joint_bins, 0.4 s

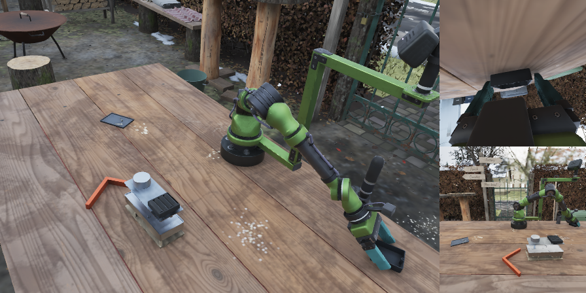R joints -49 59 47 100 40 -9 95, -17 584 22, -30 69 -67, -92 -39 1, 90. Camera 760 763 756, -53 -63 -56, -79 60 7

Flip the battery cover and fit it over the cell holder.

128 128 128 128 128 128 128 160
